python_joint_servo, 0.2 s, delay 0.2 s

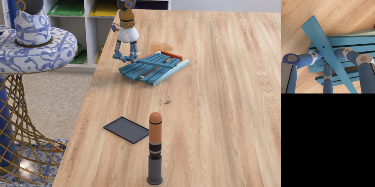R joints 23 33 26 121 -26 30 5, 459 4 78, 4 3 -100, 95 29 4, 26, tips 0 -20 146, 20 12 147, -17 10 146. Torso joints 521. Base. Camera 632 -1795 903, -6 87 -48, 100 7 0
arm.servo_j([0.393, 0.577, 0.459, 2.105, -0.455, 0.516, 0.095])
arm.gripper.move(0.026)
arm.move_thumb(0.000, -0.020, 0.146)
arm.move_index(0.020, 0.012, 0.147)
arm.move_middle(-0.017, 0.010, 0.146)
torso.move(0.521)
base.move(0.000, 0.000, 0.000)

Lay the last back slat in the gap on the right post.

arm.servo_j([0.611, 0.643, 0.591, 2.047, -0.527, 0.585, -0.375])
arm.gripper.move(0.012)
arm.move_thumb(0.000, -0.018, 0.145)
arm.move_index(0.012, 0.009, 0.144)
arm.move_middle(-0.013, 0.011, 0.145)
